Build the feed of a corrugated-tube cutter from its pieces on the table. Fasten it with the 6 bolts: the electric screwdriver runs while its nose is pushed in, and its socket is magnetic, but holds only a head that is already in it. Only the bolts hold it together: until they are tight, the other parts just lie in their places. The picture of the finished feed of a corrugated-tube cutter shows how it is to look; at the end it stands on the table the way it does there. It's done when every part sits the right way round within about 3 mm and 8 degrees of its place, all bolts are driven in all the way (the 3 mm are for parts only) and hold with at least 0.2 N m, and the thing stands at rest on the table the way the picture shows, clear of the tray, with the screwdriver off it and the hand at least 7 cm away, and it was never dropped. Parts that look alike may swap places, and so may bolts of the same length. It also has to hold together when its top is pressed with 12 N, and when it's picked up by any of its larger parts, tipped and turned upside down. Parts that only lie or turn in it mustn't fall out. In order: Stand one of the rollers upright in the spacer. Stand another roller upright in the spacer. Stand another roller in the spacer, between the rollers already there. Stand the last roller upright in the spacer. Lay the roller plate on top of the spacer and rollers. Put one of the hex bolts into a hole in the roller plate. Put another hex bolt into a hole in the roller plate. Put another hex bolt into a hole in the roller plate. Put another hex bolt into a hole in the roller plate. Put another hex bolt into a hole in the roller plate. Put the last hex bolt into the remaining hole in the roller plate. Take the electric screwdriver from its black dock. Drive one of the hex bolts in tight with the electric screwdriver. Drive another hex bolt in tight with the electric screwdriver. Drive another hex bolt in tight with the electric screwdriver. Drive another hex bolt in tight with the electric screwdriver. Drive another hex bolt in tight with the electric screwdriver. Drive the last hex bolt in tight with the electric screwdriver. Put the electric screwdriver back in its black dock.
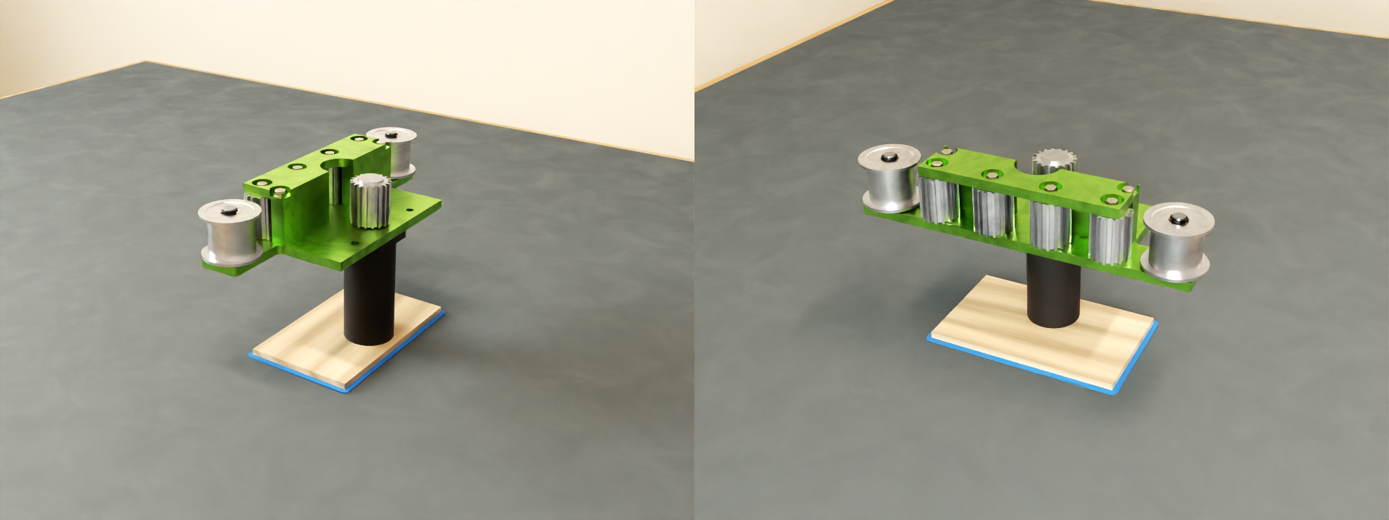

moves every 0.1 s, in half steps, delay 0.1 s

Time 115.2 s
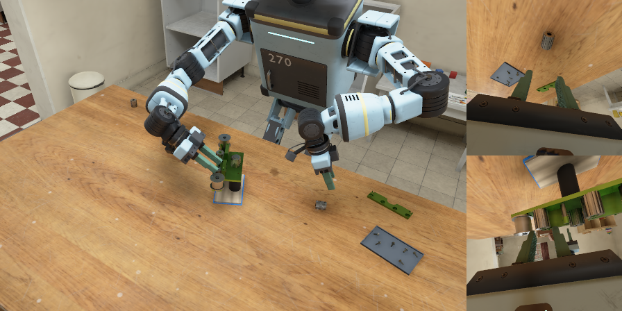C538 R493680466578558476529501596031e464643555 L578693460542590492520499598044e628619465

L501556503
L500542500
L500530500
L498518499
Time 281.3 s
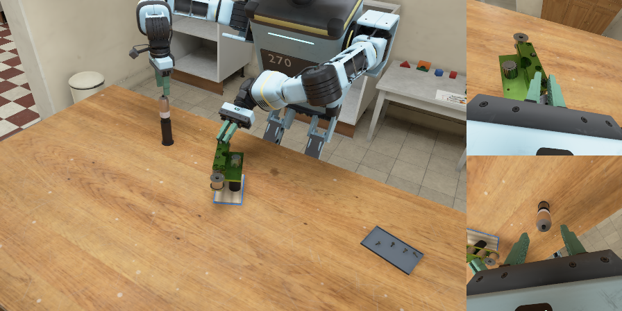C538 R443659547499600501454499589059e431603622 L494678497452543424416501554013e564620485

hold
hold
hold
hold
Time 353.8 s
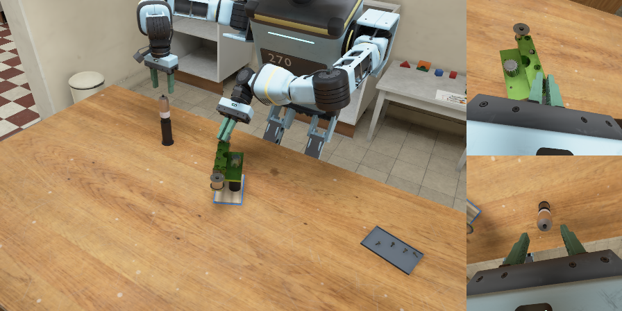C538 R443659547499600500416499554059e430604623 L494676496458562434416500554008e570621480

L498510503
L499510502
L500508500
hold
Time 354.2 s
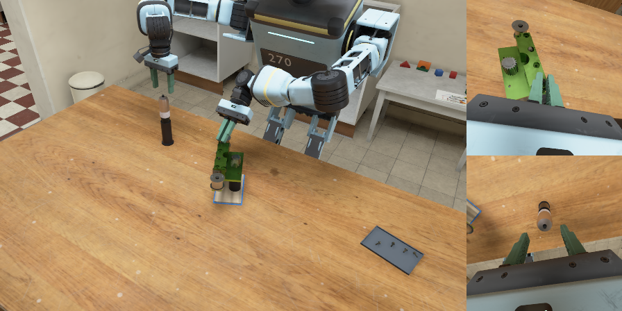C538 R443659547499600500416499554059e430604623 L494678496458562434416500554008e570623481

hold
L499504497
hold
L498504496498500499500
R498500499 L498504496496500502500
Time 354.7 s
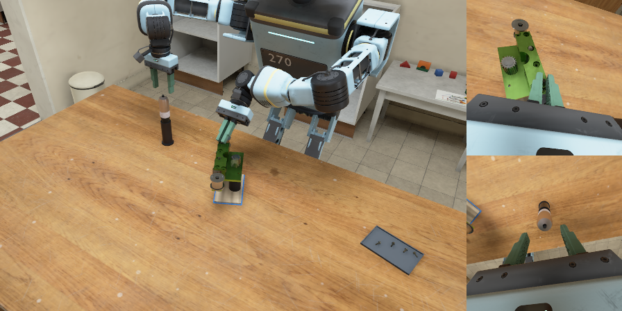C538 R443659547499600500416499554059e430604623 L494678496458562434416500554008e570623481

L499504497492500505500
L499504497489500507500
L500502500486500508500
L500502500487500509500
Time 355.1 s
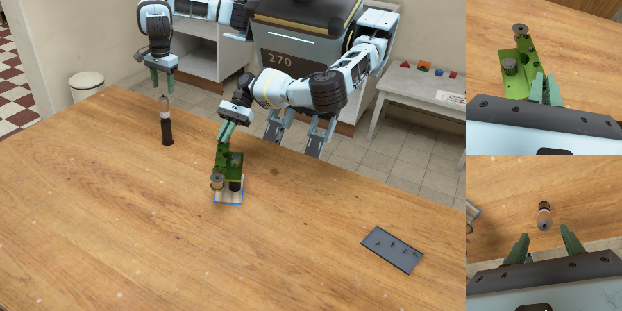C538 R443659547499600500416499554059e430604622 L494678496455554429416501554008e568624482

L502502501489500507500
L500500500
hold
hold
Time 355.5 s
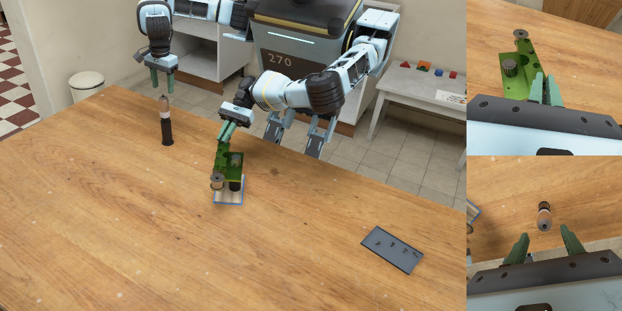C538 R443659547499600500416499554059e430604622 L494678497453549426416501554008e567624483

hold
hold
hold
hold
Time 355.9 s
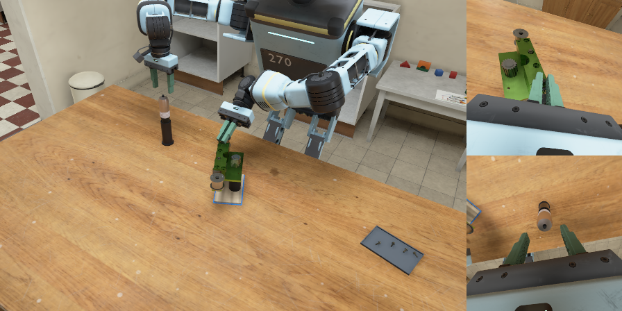C538 R443659547499600500416499554059e430604622 L494678497454549426416501554008e567624483

hold
hold
hold
hold
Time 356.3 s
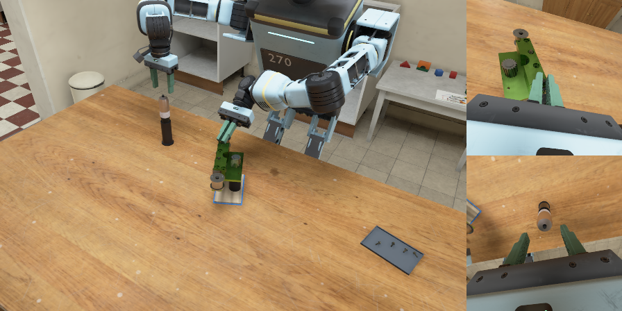C538 R443659547499600500416499554059e430604622 L494678497454549426416501554008e567624483

hold
L500500500500500500514
L500500500500500500505e497492501
hold
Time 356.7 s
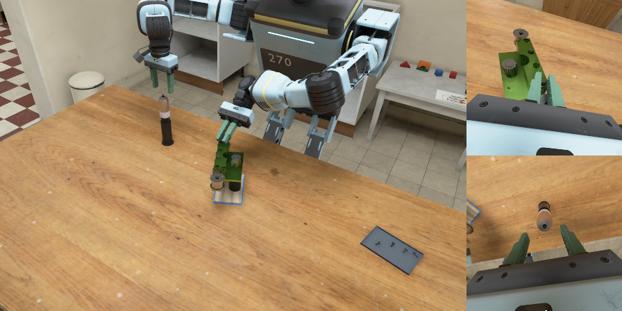C538 R443659547499600500416499554059e430604622 L494678496454549426416501554022e567624483

L500500500
Le499492502
hold
hold
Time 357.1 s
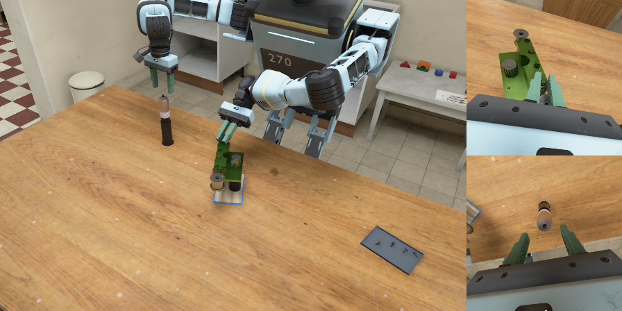C538 R443659547498600500416499554059e430604623 L494678496453549426416501554013e567622483

hold
hold
hold
hold
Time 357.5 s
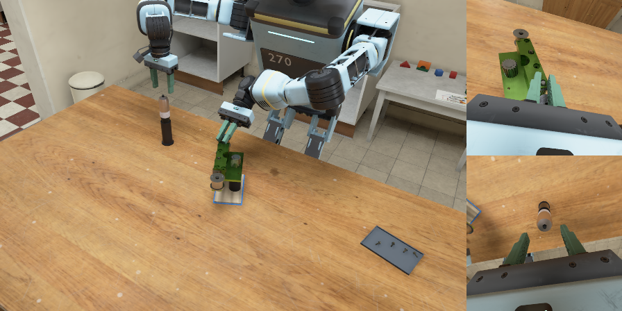C538 R443659547499600500416499554059e430604623 L494678496454549426416501554013e567622483

hold
hold
hold
hold
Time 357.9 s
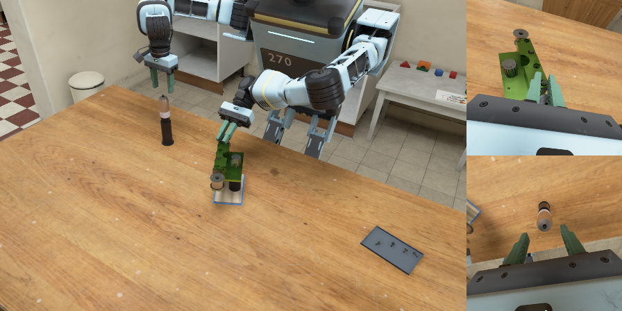C538 R443659547499600500416499554059e430604623 L494678496453549426416501554013e567622483

hold
hold
hold
hold
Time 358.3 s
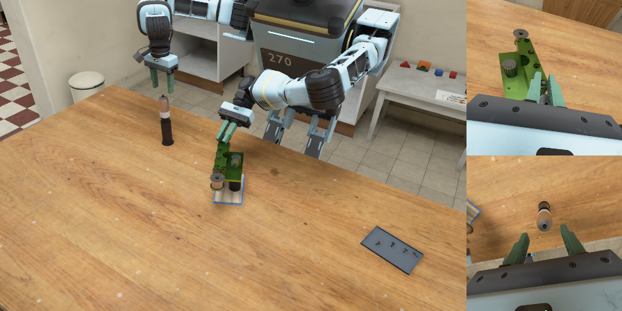C538 R443659547499600500416499554059e430604623 L494678496453549426416501554013e567622483

hold
hold
hold
hold
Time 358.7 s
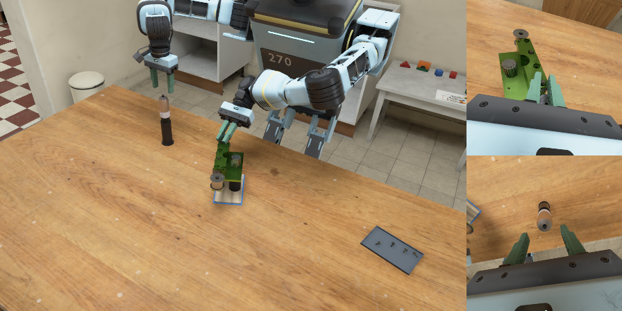C538 R443659547499600500416499554059e430604623 L494678496453549426416501554013e567622483

hold
hold
hold
hold
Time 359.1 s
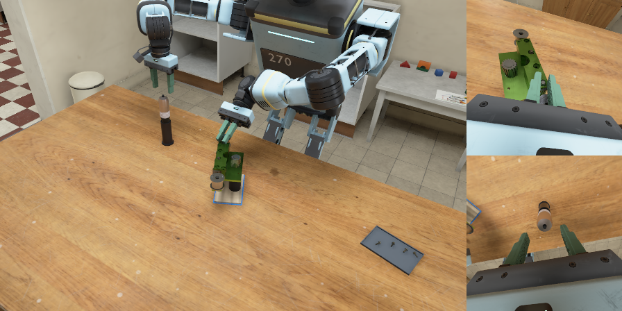C538 R443659547499600500416499554059e430604623 L494678496453549426416501554013e567622483

hold
hold
hold
hold
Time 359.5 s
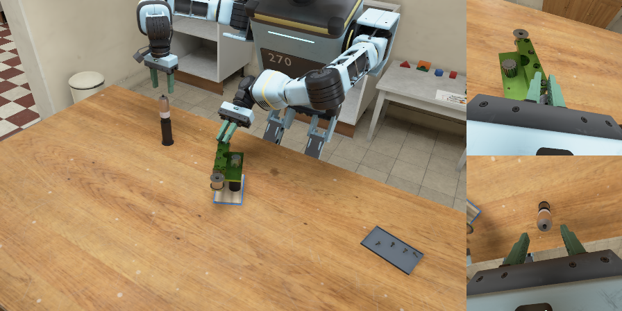C538 R443659547499600500416499554059e430604623 L494678496453549426416501554013e567622483

hold
hold
hold
hold
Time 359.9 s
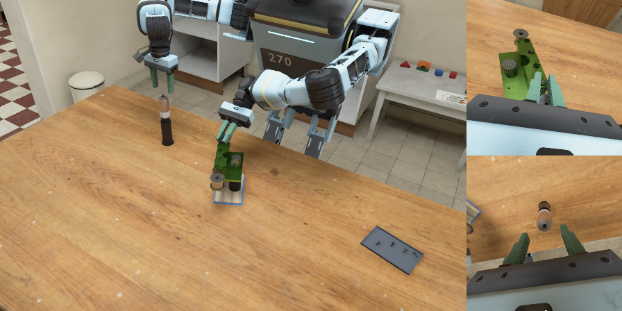C538 R443659547499600500416499554059e430604623 L494678496453549426416501554013e567622483

hold
hold
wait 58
L500498500
L503494499502500501500e498486499
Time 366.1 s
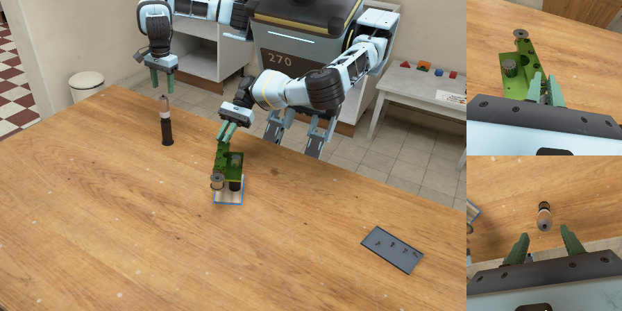C538 R443659547499600500416499554059e430604623 L494678496453549426416501554013e567622483

L508490495505498503500e502472494
L518486490508494505500e509464489
L529484480514490511505e522458483
L543484470519486515500e539456472
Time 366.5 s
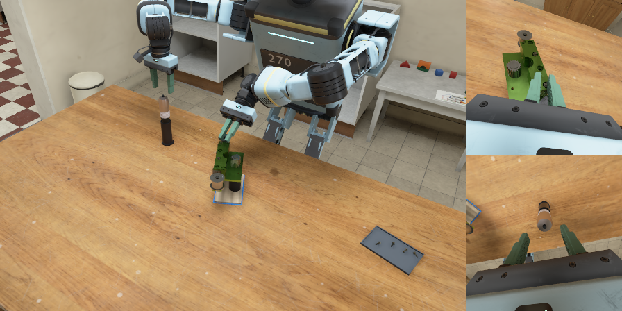C538 R443659547499600500416499554059e430604623 L498675494454551427414493550018e569615481

L557488463527482517500
L569490458534478521500e585496447
L578494452536472525500
L584500446538470526500e618512452
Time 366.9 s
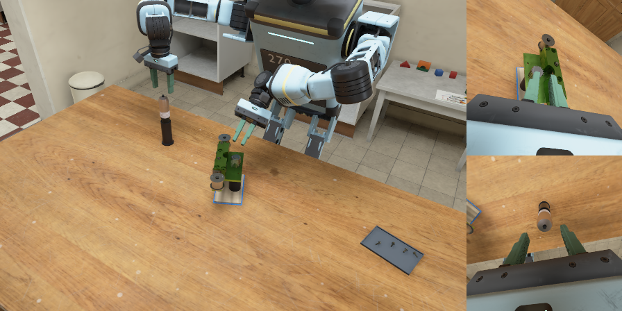C538 R443659547499600500416499554059e430605622 L512673485457560433410469531018e586613471

L586506443539468525503
L588514442540466523500e633520473
L585518445538464522505
L584520446538464522500e625516496
